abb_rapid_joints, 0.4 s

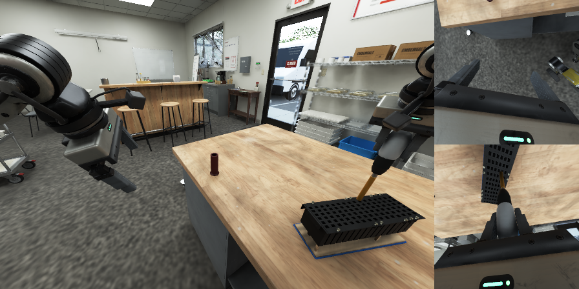R joints 130 46 -115 89 -86 89 -105, 526 -309 311, 32 -23 -92, 61 79 2, 35. L joints 97 76 -58 134 -83 103 -1, 347 280 289, 42 0 -91, -78 -51 -36, 108. Torso joints 335. Base. Camera 129 22 478, 87 22 -45, 24 -97 0
T_ROB_R: MoveAbsJ [129.8,46.1,-114.5,89.0,-86.4,89.4,-104.7], vmax, fine, tool0;
T_ROB_R: g_MoveTo 34.5;
T_ROB_L: MoveAbsJ [96.5,76.1,-58.3,134.4,-83.4,102.8,-1.1], vmax, fine, tool0;
T_ROB_L: g_MoveTo 108.0;
Set_torso [334.5];
Set_base [0.0,0.0,0.0];

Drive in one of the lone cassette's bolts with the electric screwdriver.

T_ROB_R: MoveAbsJ [134.8,47.9,-113.1,107.5,-83.6,91.3,-93.5], vmax, fine, tool0;
T_ROB_R: g_MoveTo 24.5;
T_ROB_L: MoveAbsJ [96.5,76.2,-58.4,134.5,-83.4,102.7,-1.1], vmax, fine, tool0;
